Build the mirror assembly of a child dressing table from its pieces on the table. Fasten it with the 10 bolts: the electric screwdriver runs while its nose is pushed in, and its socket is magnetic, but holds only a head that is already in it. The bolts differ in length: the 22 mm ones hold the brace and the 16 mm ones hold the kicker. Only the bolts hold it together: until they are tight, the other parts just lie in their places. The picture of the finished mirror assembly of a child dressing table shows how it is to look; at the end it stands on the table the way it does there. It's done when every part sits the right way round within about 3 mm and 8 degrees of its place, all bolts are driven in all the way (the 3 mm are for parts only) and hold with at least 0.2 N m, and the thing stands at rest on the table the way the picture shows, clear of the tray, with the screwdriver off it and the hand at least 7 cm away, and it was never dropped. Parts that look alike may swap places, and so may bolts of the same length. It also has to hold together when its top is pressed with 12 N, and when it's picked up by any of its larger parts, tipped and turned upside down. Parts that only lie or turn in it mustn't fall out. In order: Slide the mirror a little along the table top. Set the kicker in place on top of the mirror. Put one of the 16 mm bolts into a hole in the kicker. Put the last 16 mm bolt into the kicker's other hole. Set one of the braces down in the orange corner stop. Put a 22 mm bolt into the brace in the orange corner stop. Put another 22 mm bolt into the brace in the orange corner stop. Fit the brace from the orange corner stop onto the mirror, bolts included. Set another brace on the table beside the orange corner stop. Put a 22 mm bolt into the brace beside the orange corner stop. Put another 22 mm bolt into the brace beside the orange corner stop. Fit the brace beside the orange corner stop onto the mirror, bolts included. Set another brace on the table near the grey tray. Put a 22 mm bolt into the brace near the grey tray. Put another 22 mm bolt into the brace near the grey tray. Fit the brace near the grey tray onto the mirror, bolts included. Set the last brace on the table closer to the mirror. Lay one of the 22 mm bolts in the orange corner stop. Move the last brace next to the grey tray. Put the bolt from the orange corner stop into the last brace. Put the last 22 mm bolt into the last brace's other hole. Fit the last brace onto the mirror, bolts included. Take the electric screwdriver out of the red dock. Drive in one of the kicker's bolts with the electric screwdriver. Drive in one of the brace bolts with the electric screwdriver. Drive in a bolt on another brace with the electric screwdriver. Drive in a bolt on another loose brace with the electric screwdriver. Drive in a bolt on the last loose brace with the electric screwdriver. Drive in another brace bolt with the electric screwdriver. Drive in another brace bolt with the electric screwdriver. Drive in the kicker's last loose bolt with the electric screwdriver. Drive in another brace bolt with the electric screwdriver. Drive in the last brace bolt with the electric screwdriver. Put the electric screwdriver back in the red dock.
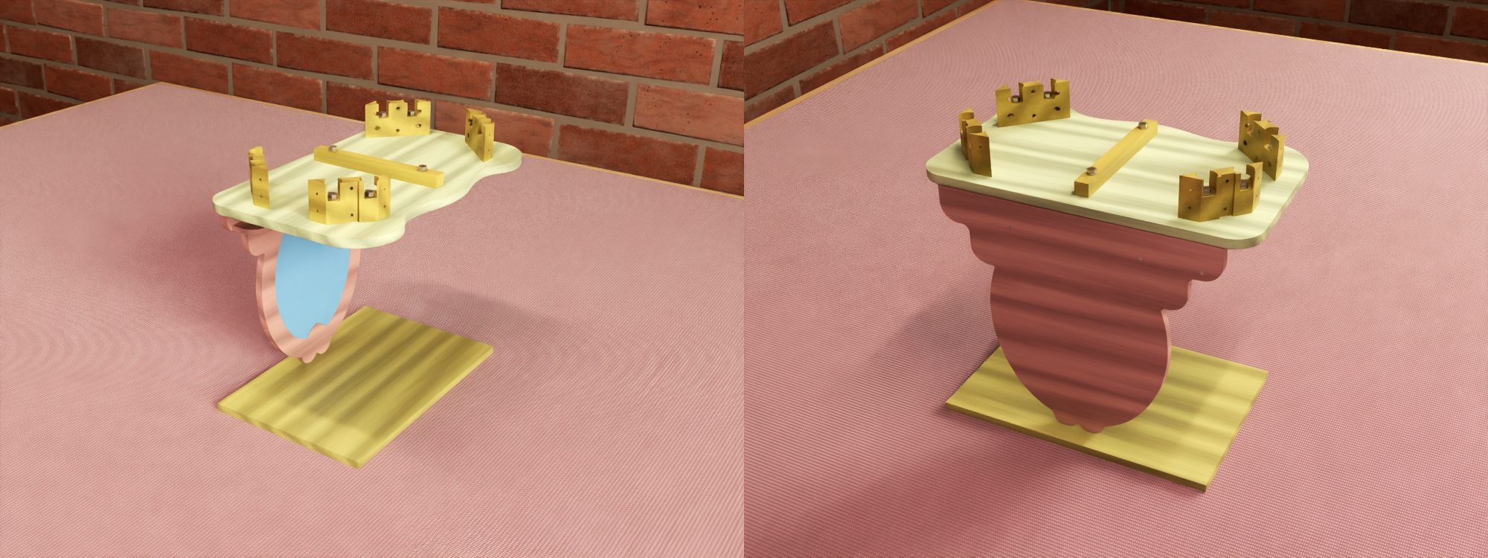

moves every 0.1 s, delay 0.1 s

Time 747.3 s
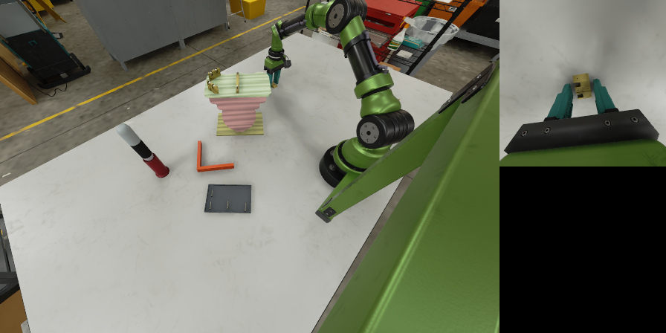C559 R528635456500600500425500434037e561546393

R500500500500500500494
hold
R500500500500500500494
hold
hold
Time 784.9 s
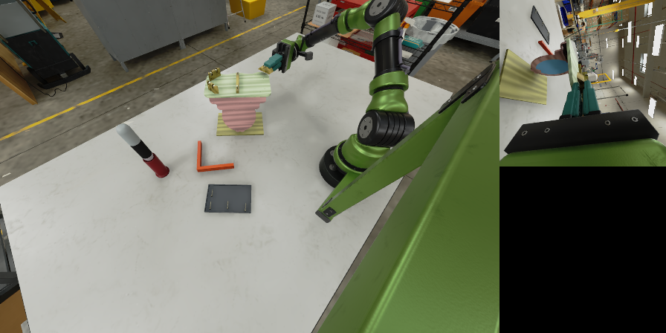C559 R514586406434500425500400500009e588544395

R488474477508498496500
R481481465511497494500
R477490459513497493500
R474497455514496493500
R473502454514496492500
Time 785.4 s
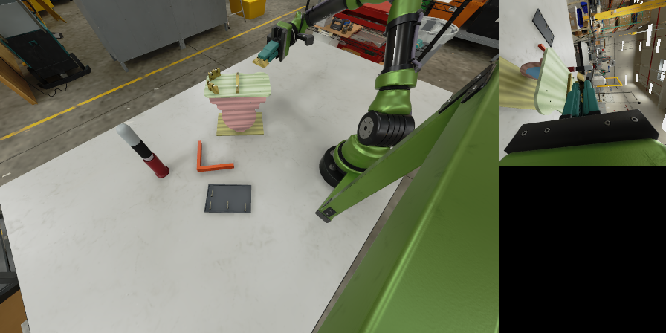C559 R506574393438519423492402483009e583527382

R472506455514497492500
R473509455514497493500
R473511456514496493500
R474512457514496493500
R474513457513497492500
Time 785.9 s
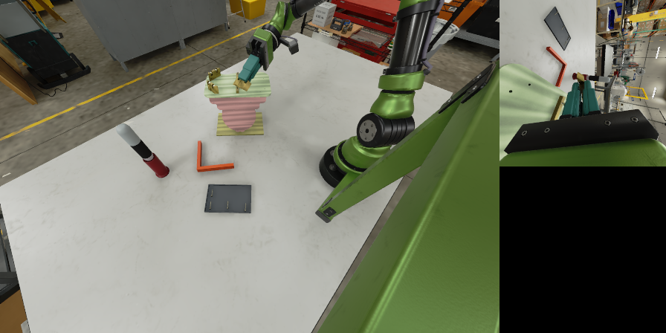C559 R492578368448546428481412457009e573514365

R474513457514497492500
R474513457514497493500
R474514458514497493500
R474515458514497493500
R474515458514496493500
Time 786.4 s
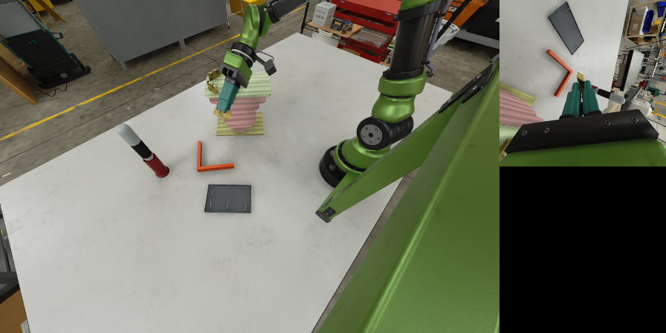C559 R477585345461570440473429435009e565511353

R475516459514496493500
R475518460514497493500
R476519461514497493500
R477521463513497492500
R477522463513497492500
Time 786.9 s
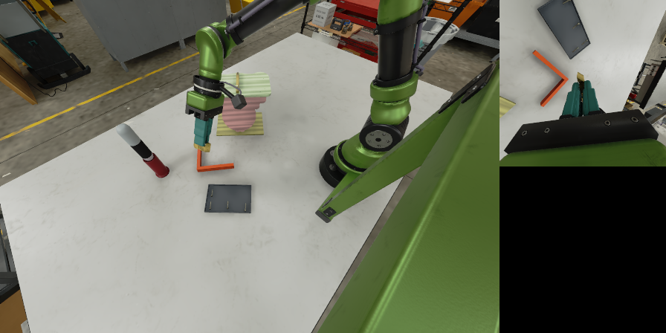C559 R464595323475588459470453417009e550514345

R476523464514497493500
R476524464514497493500
R477526464514497493500
R478528465514497493500
R480530468513497494500
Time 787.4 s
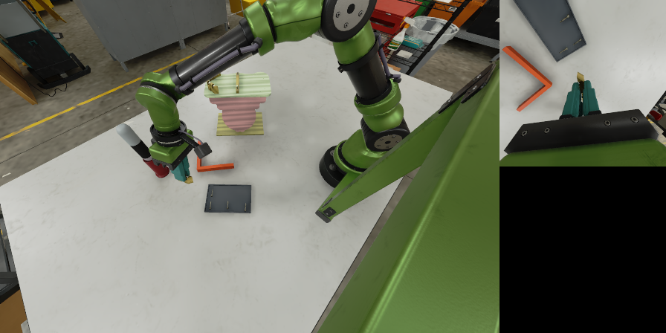C559 R451607303490598482471480406009e528527330

R483530474511497495500
R488528481508498496500
R493525488504499498500
R496523494
R498519497
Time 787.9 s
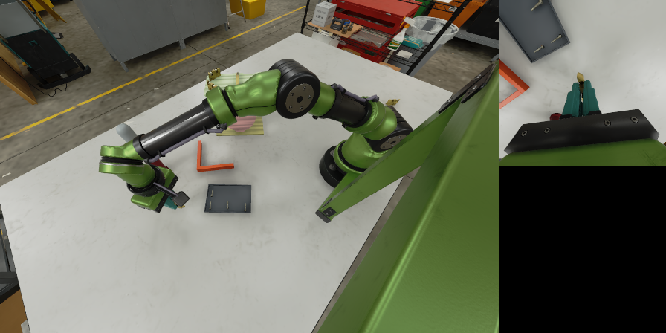C559 R443623291500600500474500404009e515547315

R500514498
R501509499
R500504500
R500501500500500500500
hold
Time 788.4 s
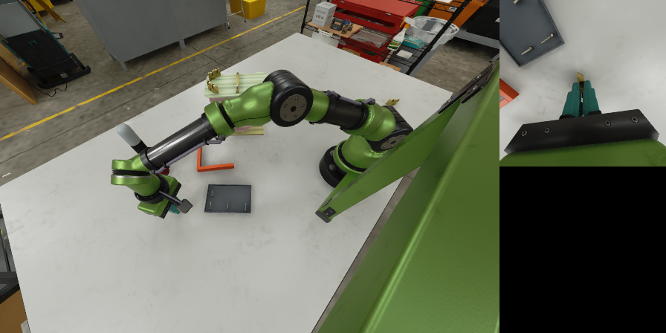C559 R443630290500600500474500403009e514550314

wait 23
R500501500
R500502500501500500500
R500503500
R500502500
hold
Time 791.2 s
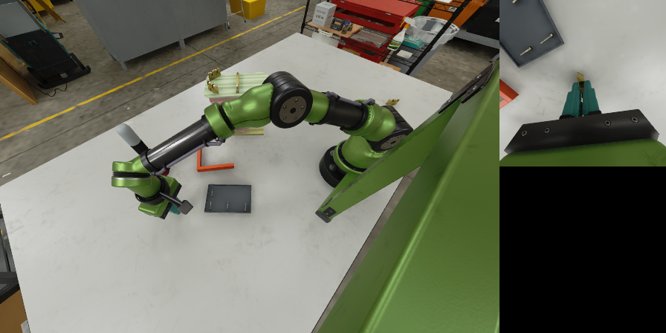C559 R443630289500600501474500403009e514550314

R500501501500500500510
hold
hold
hold
hold
hold
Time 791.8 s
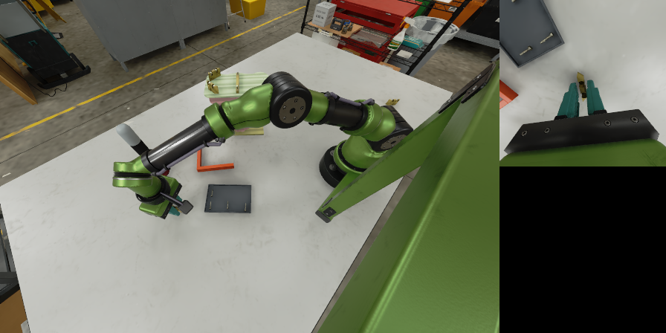C559 R443631290500600501474501403019e513550314

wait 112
R500497500
R500492500500500500492
R499488501502504501500
R500488502505509504500
R501489503508515507500e507486497
R504489504511521509500e508486498
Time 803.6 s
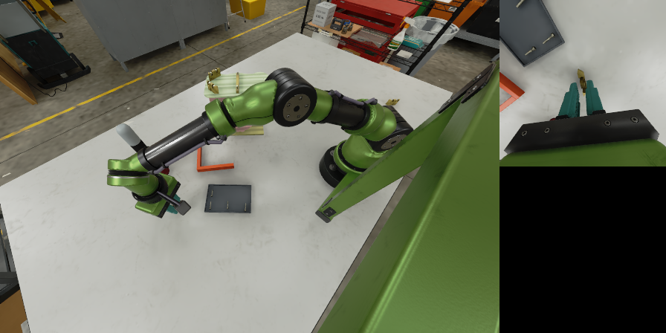C559 R443627290497600504468503405011e515547313

R506490506513524510500e508488496
R509491506514525510500e507491494
R511493508514525510500e505494495
R513496510514525510500e503497495
R516497510513525511500e502499495
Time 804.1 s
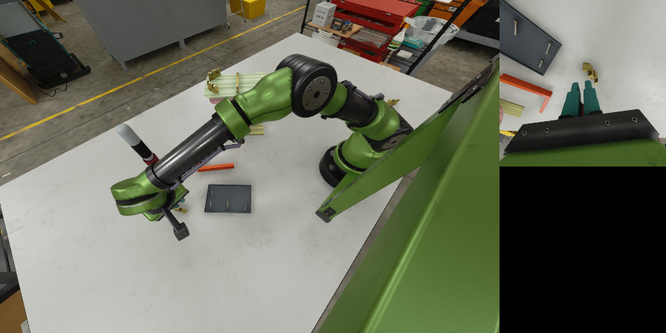C559 R446621294487594531430513430011e519541311

R518498510513525511500e500502495
R519499510514525511500e497507496
R521501510514525510500e495510496
R524505512513524510500e495510497
R527509513513523510500e495510500
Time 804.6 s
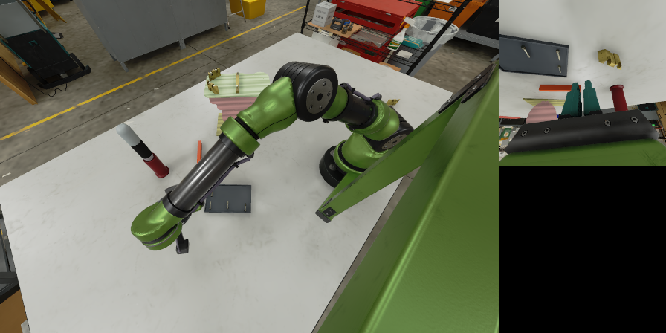C559 R456621299490580559404509472011e518543309

R524513511509517507500e493510504
R518517507504509503500e493510508
R510516504
R505514501
R501509500
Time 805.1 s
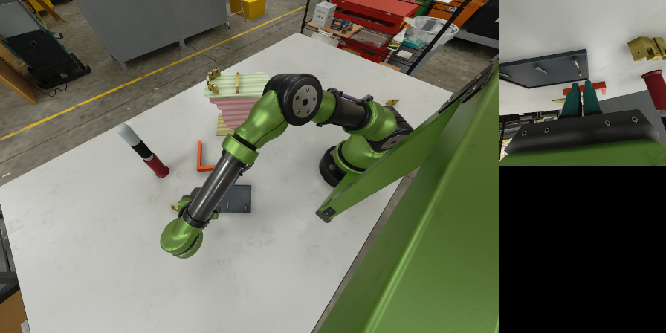C559 R467628304498571570400500498011e515548311

R500504500
hold
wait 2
R500500500501500500500
hold
R500500500500500500500
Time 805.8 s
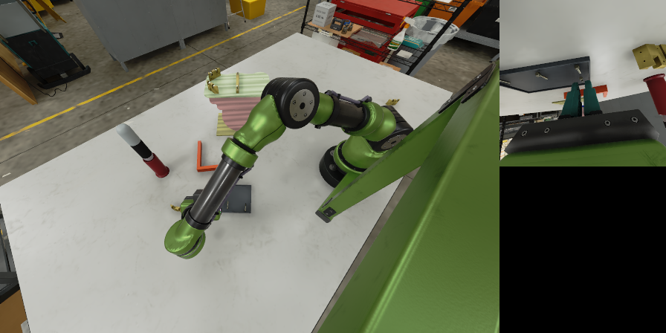C559 R467630304498570571400500498011e515549311

hold
hold
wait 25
R500502500
R500504500
R500504500500498500500
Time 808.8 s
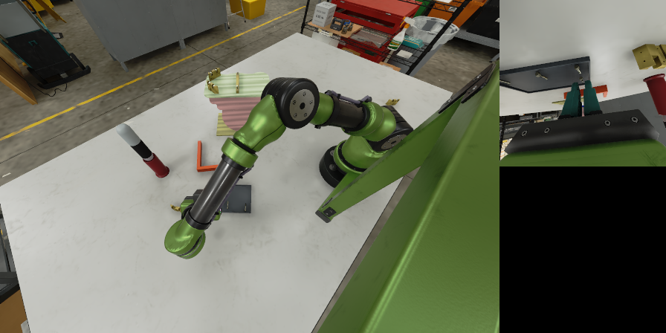C559 R467630304498571571400500498011e515549311

R501502500500496500500
R501501500500494500500
R501501501500494500500
R501501501500496500500e500498506
hold
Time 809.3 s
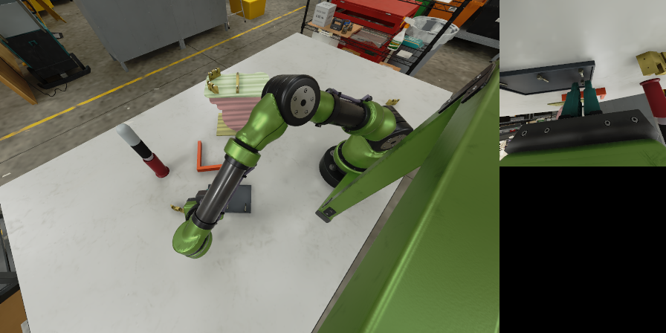C559 R467632304493571570401500490011e515548312

hold
hold
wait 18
R500501499
R500502499
R500502500
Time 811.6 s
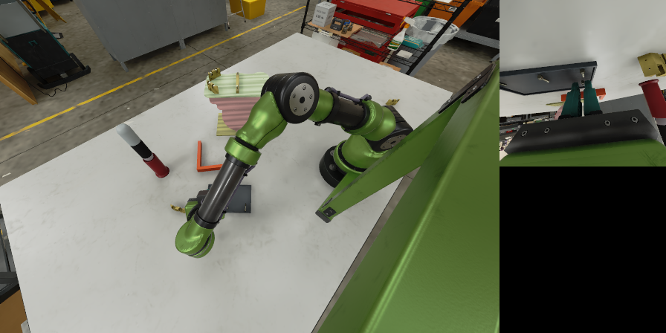C559 R468632304492571570401500489011e515548312

R500502500
R500501500500500500497
hold
hold
R500501500500500500497
hold
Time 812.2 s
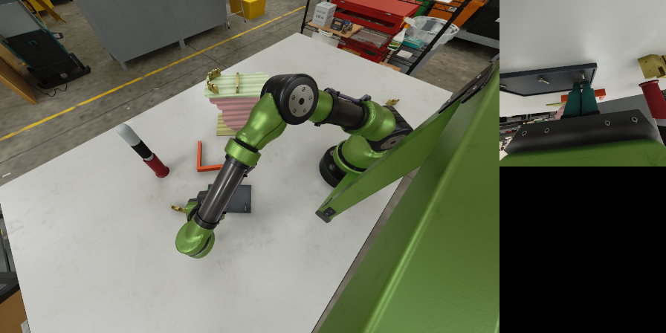C559 R467632304492571570401500489007e515548312

hold
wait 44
R500498500
R500492500
R502487500499502495500
R504485500497507486500
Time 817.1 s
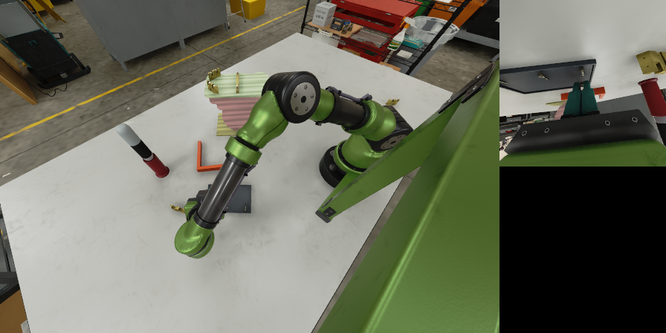C559 R468630304493571570401501489006e515547312

R505484499494511480500
R507485498490513478500
R506486497487513479500
R504485496484513480500
R504485494481513483500
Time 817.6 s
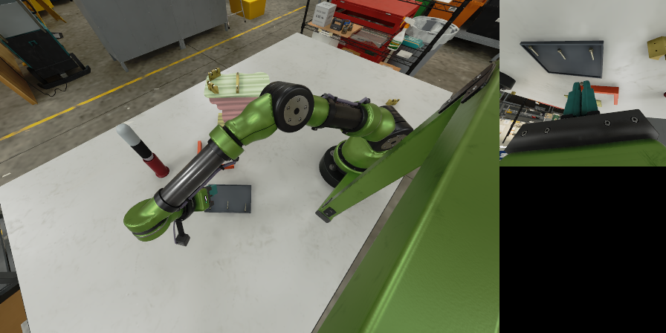C559 R471622303533577555407536506006e514551311

R503485493478514486500
R501484493476514490500
R499483493475513494500
R496482493475513498500
R494481492475513501500e501493540
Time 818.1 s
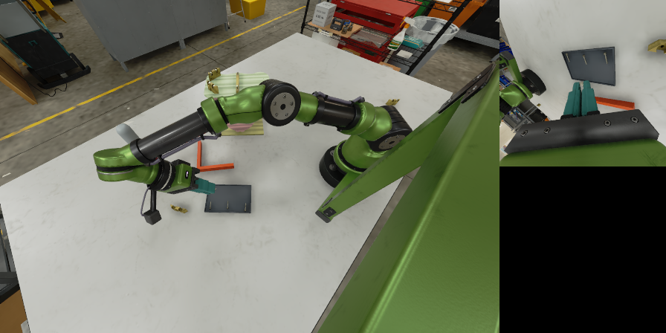C559 R471613299557582508418557507006e511555319

R491482493475513505500
R487482493476514509500
R482485493478514513500
R476491493480514517500
R471499494483514520500
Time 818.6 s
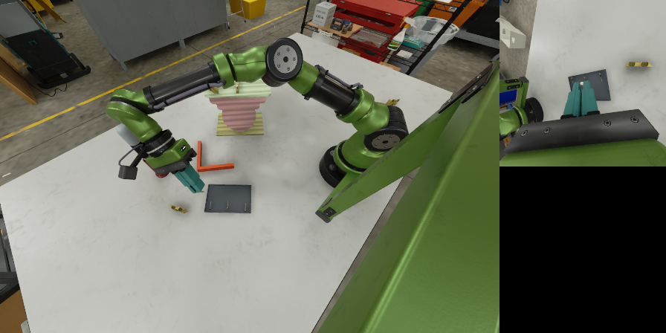C559 R464604295540582459411545504006e514550341

R468508494486514522500
R466517495490514523500
R466524497494514524500
R470529499497511521500
R475531501499507514500
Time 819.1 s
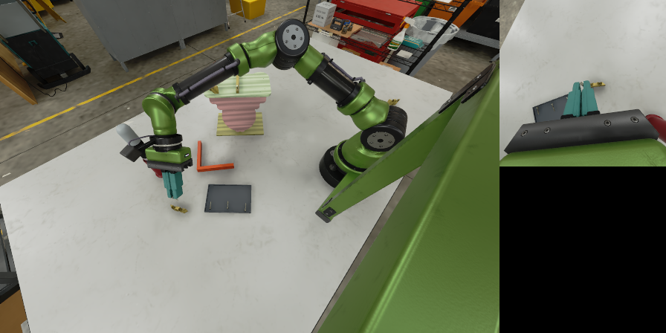C559 R447611293493578438403509521006e520548357

R482530501500503507500e492520503
R490527500
R496521499
R500516499
R501510499
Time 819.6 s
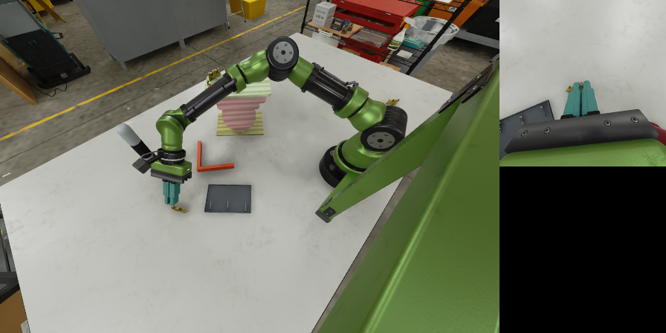C559 R440625292484577438403500525006e517557359

hold
R500501500
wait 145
R500501500
R500502500
R500503500
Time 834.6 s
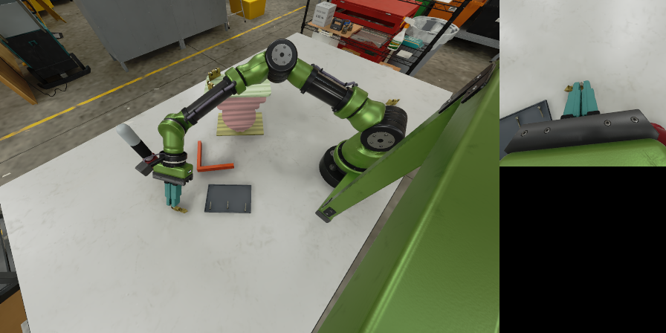C559 R440627292484577438403500525006e517558359

R500503500
R500503500
R501503500
hold
hold
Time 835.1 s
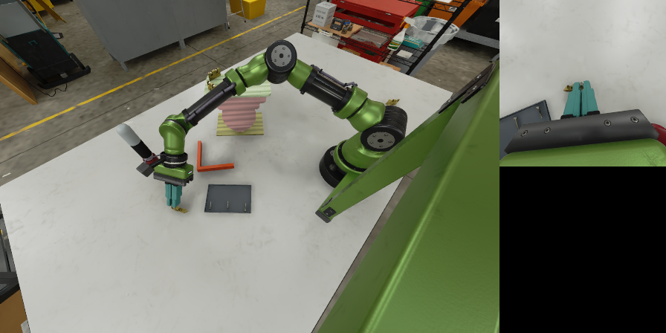C559 R440628292483577438403500525006e517559359

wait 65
R500501500
R501499501
hold
R500499500
hold
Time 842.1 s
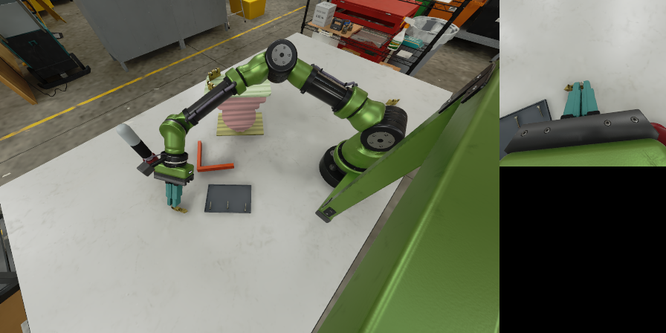C559 R441627293484577438403500525006e517558360

hold
hold
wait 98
R500502500
R500503500
R500503500
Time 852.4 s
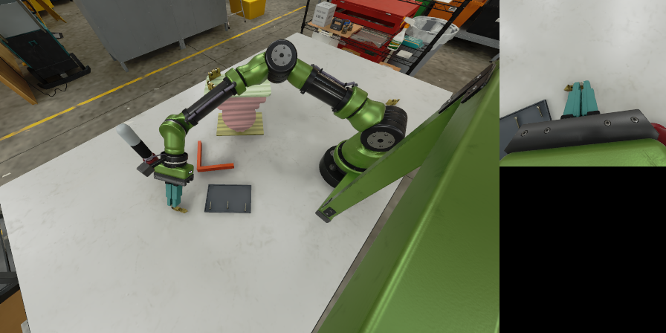C559 R440628292484577438403500525006e517558359

R500502500
hold
hold
hold
R500500500
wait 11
R500500500500500500504
hold
hold
hold
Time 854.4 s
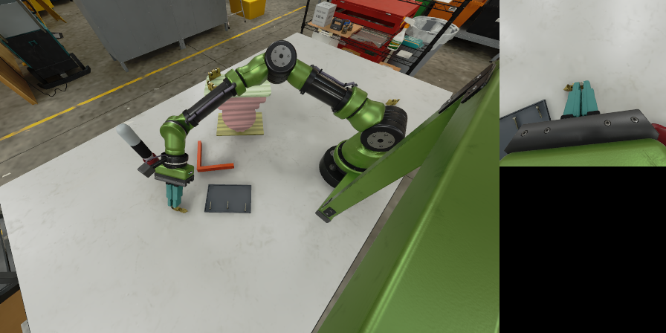C559 R441628292484577438403500525006e517559359

hold
hold
hold
hold
hold
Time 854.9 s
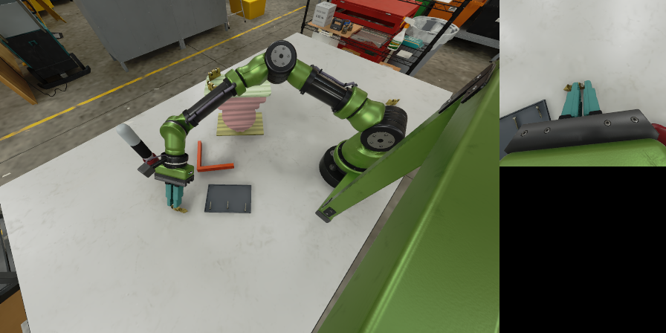C559 R441628292484577438403500525010e517559359

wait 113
R500499501500500500505
R501494502
R503490503502500500500
R509490502508499499500
R515493502515498498500
R522496501522496497497e505466473
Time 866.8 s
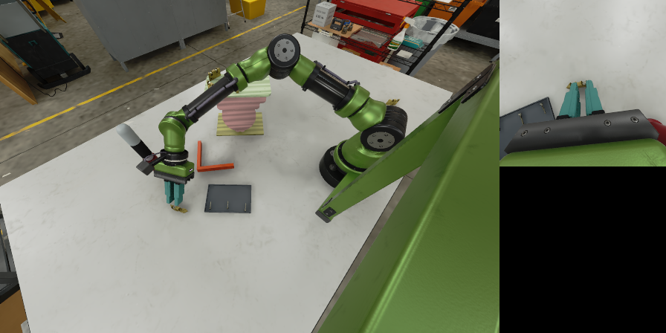C559 R442625293484580442403499525015e518554358

R526498501527495497500
R529500501529495496500
R530500502530496496507
R529500501530496496500
R528500500530495497500
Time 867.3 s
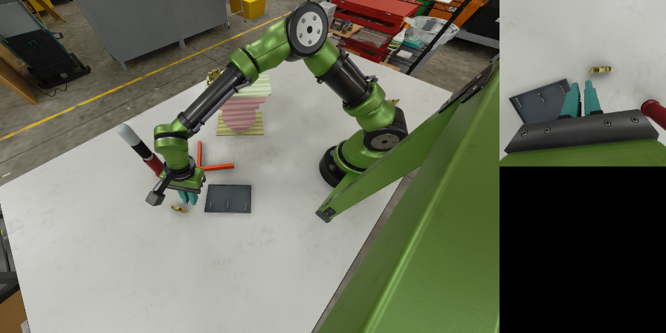C559 R456624294492599485401495516012e522536339

R528500500530495497500
R527500501530495496500e503499458
R527501500530495496500
R527502500529495496500e496512466
R525503499528496496500e493518472
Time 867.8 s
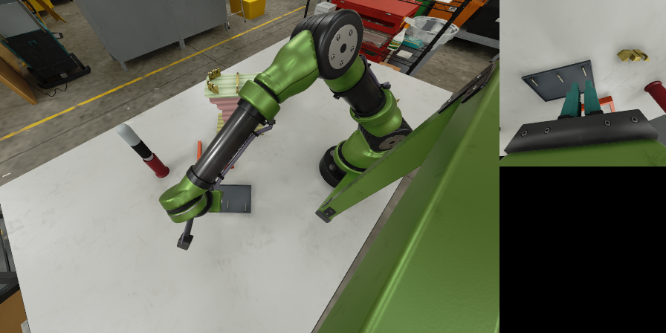C559 R471624294497592539400495504012e525532316

R521505499524497497500e492520475
R515508498517497498500e493519481
R509511499511498498500e492517490
R505512499
R502510500e494509501
